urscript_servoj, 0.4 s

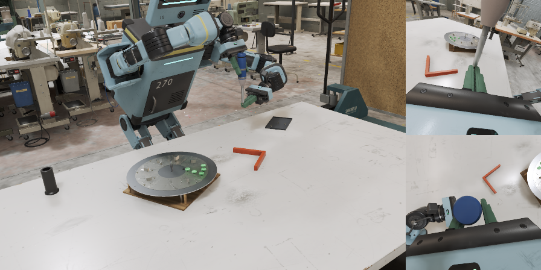R joints 141 6 -85 94 -99 94 -92, 518 49 304, 50 0 -87, 0 -100 -1, 34. L joints 94 47 -72 99 -40 43 -73, 518 61 158, -1 -97 -26, -100 1 0, 2. Torso joints 355. Base. Camera 1489 -1026 645, -69 60 -39, 67 74 -6
servoj([2.4669, 0.1049, -1.4851, 1.6423, -1.7310, 1.6468, -1.6123]) # right
rq_move(176) # right
servoj([1.6328, 0.8241, -1.2627, 1.7341, -0.7063, 0.7541, -1.2803]) # left
rq_move(251) # left
set_torso([0.355])
set_base([0.000, 0.000, 0.0000])

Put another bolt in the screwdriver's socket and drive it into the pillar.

servoj([2.4574, 0.1055, -1.4958, 1.6527, -1.7411, 1.6411, -1.6037]) # right
rq_move(255) # right
servoj([1.6001, 0.8164, -1.2360, 1.7293, -0.6827, 0.7505, -1.3173]) # left
rq_move(255) # left
set_base([0.000, 0.000, 0.0001])
